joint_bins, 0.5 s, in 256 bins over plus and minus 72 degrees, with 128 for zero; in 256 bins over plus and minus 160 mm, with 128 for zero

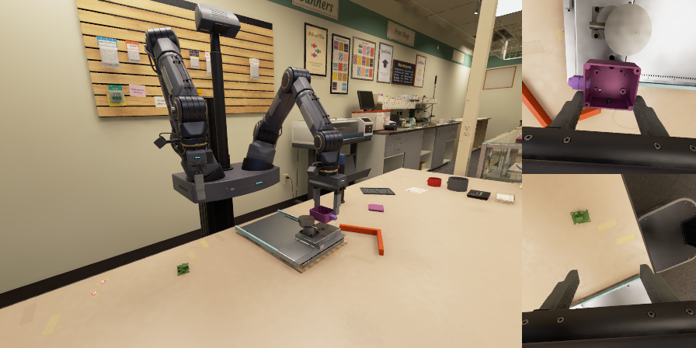R joints -21 16 -36 115 -12 50 103, 373 -298 964, -3 2 -100, -94 33 4, 82. L joints -25 58 -17 80 -7 48 113, 539 69 857, -1 1 -100, -100 -3 1, 65. Torso joints 530. Base. Camera 995 -544 1163, -78 58 -24, 61 79 -4

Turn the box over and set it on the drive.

127 126 127 131 124 124 129 189 128 130 128 127 128 127 128 127 128 128 128 128
